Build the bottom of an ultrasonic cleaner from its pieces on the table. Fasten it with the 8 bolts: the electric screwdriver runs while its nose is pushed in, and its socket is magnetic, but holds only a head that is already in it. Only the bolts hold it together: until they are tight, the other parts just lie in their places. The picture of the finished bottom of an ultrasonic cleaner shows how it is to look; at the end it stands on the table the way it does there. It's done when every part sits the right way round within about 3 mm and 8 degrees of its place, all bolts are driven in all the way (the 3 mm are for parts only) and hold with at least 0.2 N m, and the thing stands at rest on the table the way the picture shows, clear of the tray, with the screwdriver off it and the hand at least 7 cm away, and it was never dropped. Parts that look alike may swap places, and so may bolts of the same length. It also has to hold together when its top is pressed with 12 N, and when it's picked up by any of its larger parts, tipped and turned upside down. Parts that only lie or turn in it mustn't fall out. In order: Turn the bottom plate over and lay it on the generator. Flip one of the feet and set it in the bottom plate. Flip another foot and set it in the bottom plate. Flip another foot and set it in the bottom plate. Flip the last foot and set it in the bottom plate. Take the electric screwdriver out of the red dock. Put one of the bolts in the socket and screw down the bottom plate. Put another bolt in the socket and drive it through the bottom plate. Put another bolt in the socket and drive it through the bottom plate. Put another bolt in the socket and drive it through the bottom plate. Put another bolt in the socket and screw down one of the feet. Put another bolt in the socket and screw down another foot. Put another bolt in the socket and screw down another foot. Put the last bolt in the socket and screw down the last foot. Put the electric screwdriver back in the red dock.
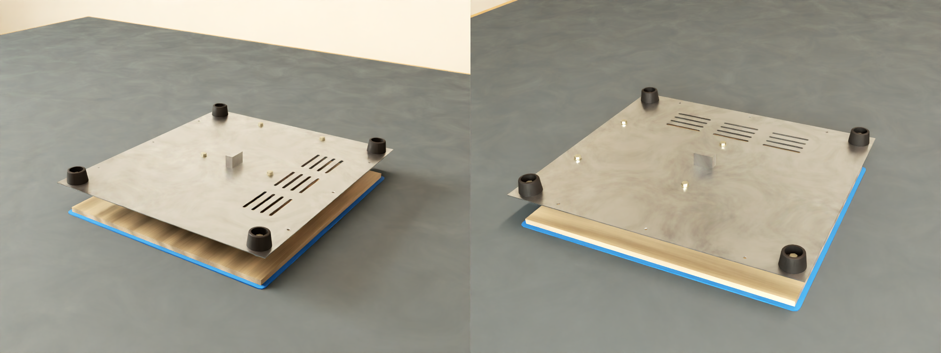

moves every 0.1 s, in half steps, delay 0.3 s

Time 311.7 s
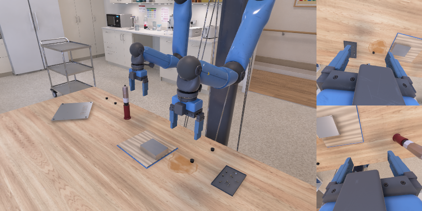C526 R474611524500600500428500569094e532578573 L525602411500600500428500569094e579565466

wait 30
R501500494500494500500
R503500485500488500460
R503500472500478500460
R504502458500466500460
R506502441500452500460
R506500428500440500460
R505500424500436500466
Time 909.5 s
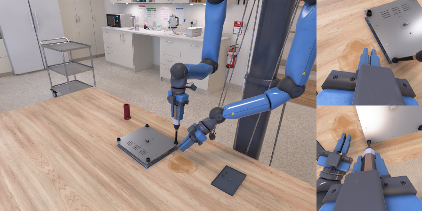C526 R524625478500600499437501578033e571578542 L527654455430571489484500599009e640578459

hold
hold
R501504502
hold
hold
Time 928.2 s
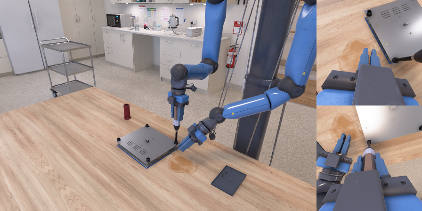C526 R524626478500600499437501578033e571578542 L527654455430571489484500599009e640578459

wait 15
L502500499502498499500
L506498495506496498500
R501502502 L512498490510488497500
R501498502 L520498486516480495500
R501494502 L527498483526472491500
R501488502 L537500475535460489500
R501480502 L544500469538452487500
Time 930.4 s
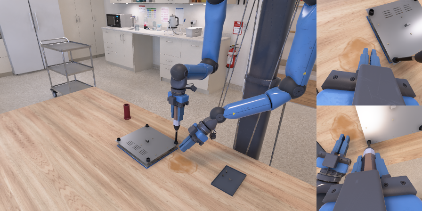C526 R524626478500600499437501578033e571578542 L528654454432572489480496598009e641578459

R501472502 L550500469540446486500
R502472499 L553502470539442484500
R502474499 L553504467539442484500
R501480502 L552504465536442484500
R498484501 L549502468530442483500
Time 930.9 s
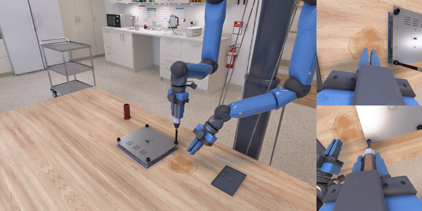C526 R524622478500600499437501578033e571578542 L540654446447584490438469572009e647578460

R500488500 L550500469526442484500
L552502468526440484500
L553502467524436483500
L554502468520434481500
L553502467519434482500
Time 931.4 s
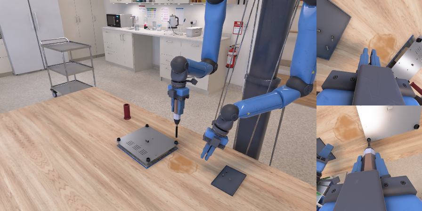C526 R524618478500600499437501578033e570578541 L553654438463593492409466522009e649577462

L547502466514438483500
L546502468512438483500
L550502469510434481500
L548504471508436481500
L542508473505444483500
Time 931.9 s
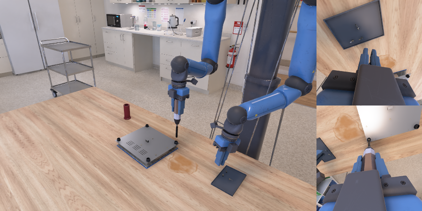C526 R524618478500600499437501578033e570578541 L568655429483598495411483459009e649578463

L533512478501454486500
L526520484501466489500
L518524490499478493500
L509524495499490496500
L504520499
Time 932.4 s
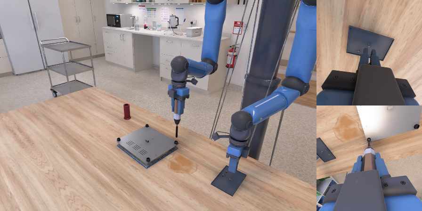C526 R524618478500600499437501578033e570578541 L580657421501600497445499416009e646578463

L501516502500500500500
L501510502
hold
hold
hold
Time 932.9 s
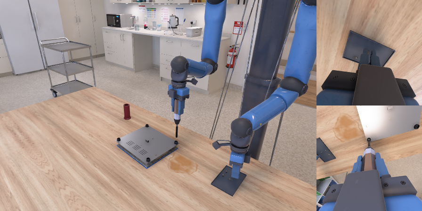C526 R524618478500600499437501578033e570578541 L582663420505600498455501411009e643578462

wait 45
L498504501
L494512502
L494516502
L496516501
L498516501
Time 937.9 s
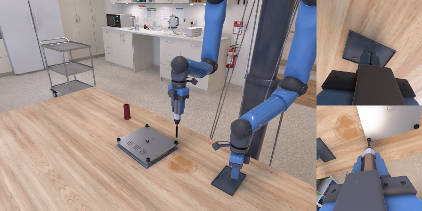C526 R524618478500600499437501578033e570578541 L582664420505600498454501411009e643578461

L500516500
L502512499
L502508499
L500506500
L498504501
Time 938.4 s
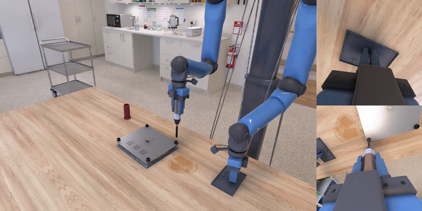C526 R524618478500600499437501578033e570578541 L581669421505600498454501411009e641578460

L498502501
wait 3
L501502502
hold
L500502500500500500491
hold
L500500500
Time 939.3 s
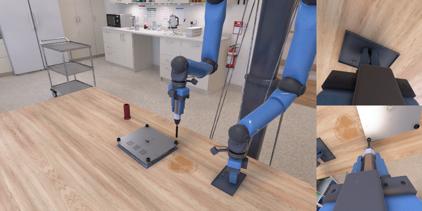C526 R524618478500600499437501578033e570578541 L581670421505600498454500411009e640578460

hold
hold
hold
hold
hold
hold
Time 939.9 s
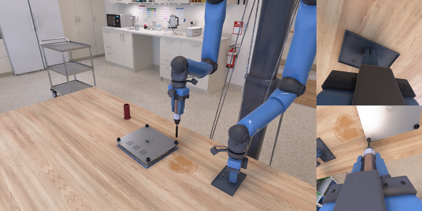C526 R524618478500600499437501578033e570578541 L581670421505600498454500411002e640578460

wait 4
L500498500
L502494499
L502486499
L503478500
L501472502
L501468502
L501468502
L500470500
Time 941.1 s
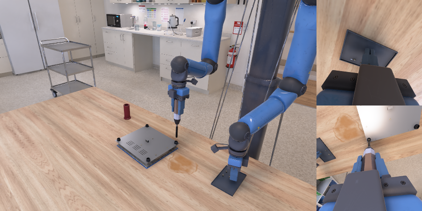C526 R524618478500600499437501578033e570578541 L581666420505600498454500411002e641578460

L500474500
L501480502
L501486502
L501490502
hold
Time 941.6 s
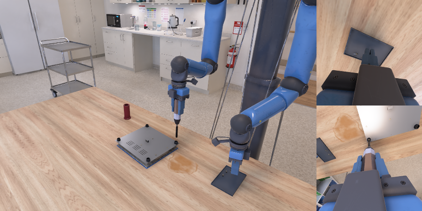C526 R524618478500600499437501578033e570578541 L581658421505600498454500411002e644578462

hold
hold
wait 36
R499496498 L494500502503502503500
R497496497496500498500 L484500508507504505500
R495494494492500494500 L470500520513506510500
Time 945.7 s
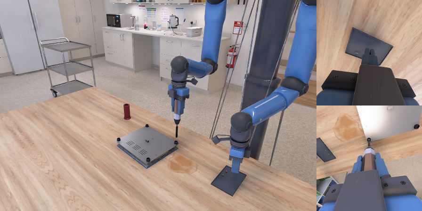C526 R524618478500600499437501578033e570578541 L581657421505600498454500411002e645578462

R491494489487500490500 L454500530518512516500
R487492485483500486500 L435500538525516524500
R485490481480500482500 L417500544530518530500
R479488478476502481500 L408498552532520536500
R478488476474502480500 L403496556533522537500
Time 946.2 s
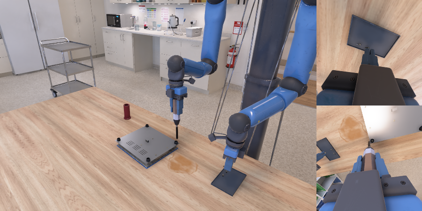C526 R523617476506599492437510577033e570578541 L573657426496599509448505415002e642578461

R481488477475500482500 L402496554533522540500
R484490477478500482500 L404496550531520542500
R489496480480500485500 L415496544526516538500
R493500482484500490500 L429496540521512532500
R499506486492500494500 L447496530515508524500
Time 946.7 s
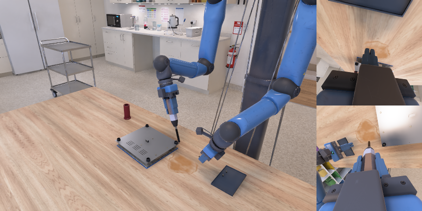C526 R517615469526591468443541571033e564577537 L544657441466583544428507431002e628577453

R504510492497500497500 L467496519510506515500
R506512495 L483498511505504509500
R506510495
R506506495499500498500
R506502498 L500498500
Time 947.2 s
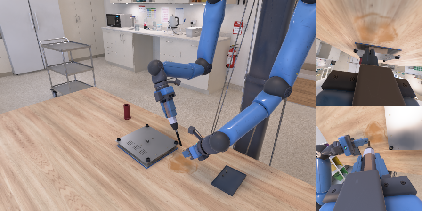C526 R517618466531587461446550568033e562577536 L531656448455569557422500437002e618575448

R503500500
L500498500
hold
hold
hold
hold
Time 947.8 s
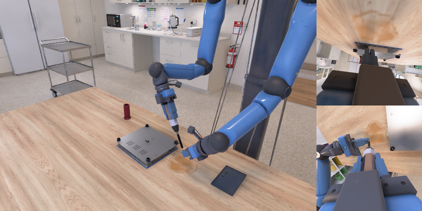C526 R518619465532587461446550568033e562577536 L531656448455569557422500437002e618575448

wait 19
R500498500
R502500499
R502502496
R503504497
R503504497
R502502499
R500500500
hold
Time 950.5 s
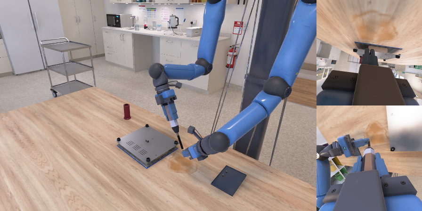C526 R518620464532587461446550568033e562577536 L531656448455569557422500437002e618575448

R501500502
hold
hold
R502498499
R499498498
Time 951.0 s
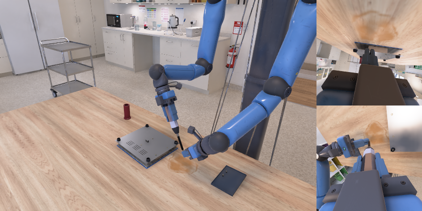C526 R518621464532586461446550568033e563577536 L531656448455569557422500437002e618575448

R497500500
hold
R500500503
hold
R504500502
R507498502
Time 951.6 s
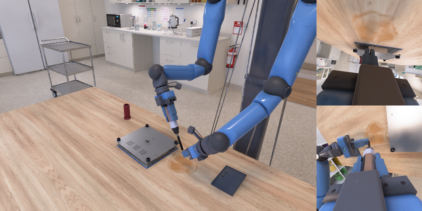C526 R518621464532586461446550568033e562577536 L531656448455569556422500437002e618575448

R507498499
R506498495
R502498493
R498498494
R497502497
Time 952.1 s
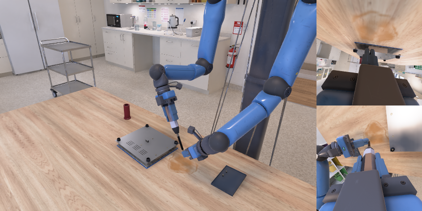C526 R518621465531587461446550568033e563577536 L531656448455569556422500437002e618575448

R502506499
R506508498
R506510495
R506508495
R505502493
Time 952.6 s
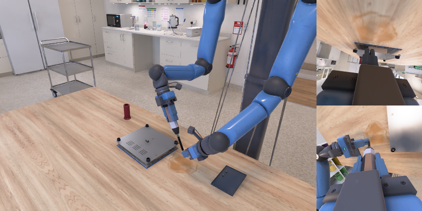C526 R518622464532586461446550568033e562577536 L531657448455569556422500437002e618575448

R503498495
R502498499
hold
R503500500
hold
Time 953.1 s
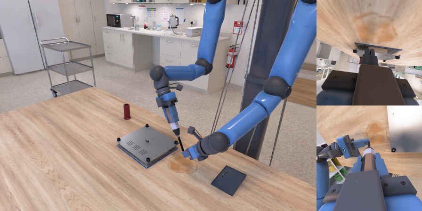C526 R519622463532587462446550568033e562577536 L531657448455569556422500437002e618575448

R503500497
hold
hold
hold
hold
hold
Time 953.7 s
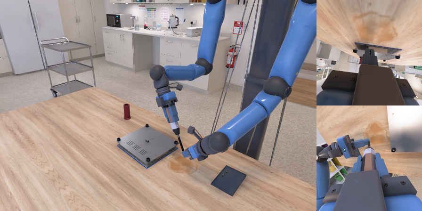C526 R519622463531587462446550568033e562577536 L531657448455569556422500437001e618575448

hold
hold
hold
hold
hold
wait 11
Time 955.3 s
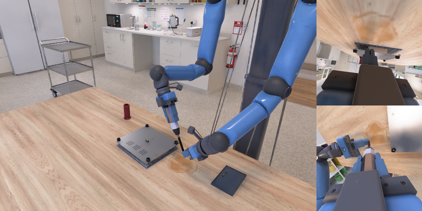C526 R519622463531587462446550568033e562577536 L531656448455569556422500437001e618575448

hold
hold
hold
hold
hold
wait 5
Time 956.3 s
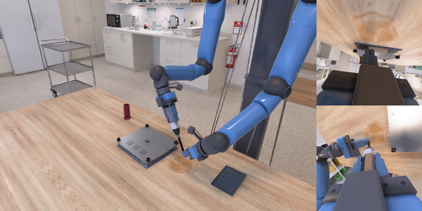C526 R519622463531587462446550568033e562577536 L531656448455569556422500437001e618575448

hold
hold
hold
hold
hold
hold
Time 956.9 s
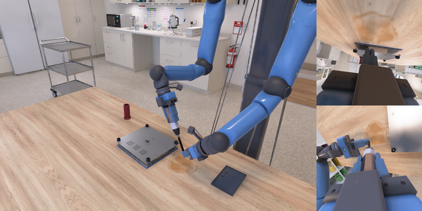C526 R519622463531587462446550568033e562577536 L531656448455569556422500437001e618575448

hold
hold
hold
hold
hold
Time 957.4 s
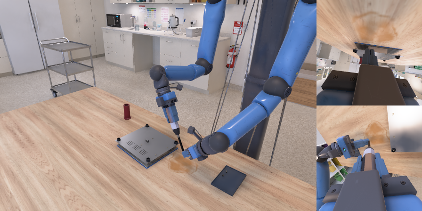C526 R519622463531587462446550568033e562577536 L531656448455569556422500437001e618575448

hold
hold
hold
hold
hold
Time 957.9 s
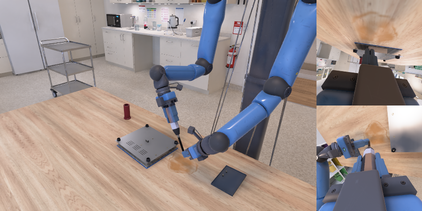C526 R519622463531587462446550568033e562577536 L531656448455569556422500437001e618575448

hold
hold
hold
hold
hold
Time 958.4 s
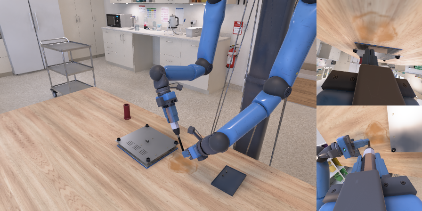C526 R519622463531587462446550568033e562577536 L531656448455569556422500437001e618575448

hold
hold
hold
hold
hold
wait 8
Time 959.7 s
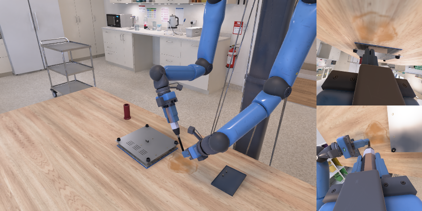C526 R519622463531587462446550568033e562577536 L531656448455569556422500437001e618575448

hold
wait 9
L500498503501500502514
R502498499 L500498503501500502513
R502496499
R502496499
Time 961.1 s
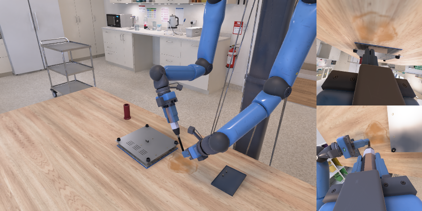C526 R519622463531587462446550568033e562577536 L531657448455569556422500437001e618575448

R500494503
hold
hold
R501496502
R501494502
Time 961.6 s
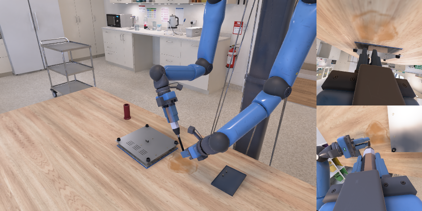C526 R519622463532587461446550568033e563577536 L531656448454569557422500437014e618575448

R498490501
R495488504
R494484508
R495482509
R495482509
R494482508
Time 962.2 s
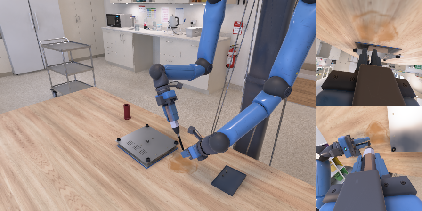C526 R518620464532587461446550568033e562577536 L531656448454569557422500437014e618575448

R492488499501500502500
R489494493503500503500
R483498486507500505500
R475500479509500508500
R471500477512500511500 L497498500497506505500
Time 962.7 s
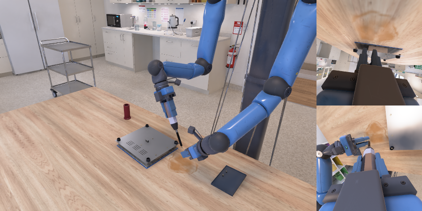C526 R516616465531587462446549568033e561577535 L531656448454569557422500437014e618575448

R467500475514500511500 L494498502493514511496
R463498471514500511500 L490494503488522517500
R462498469514500511500 L488492505483528527500
R461496468516500513500 L487492503478534533505
R461492468517500514500 L487490503475540539500
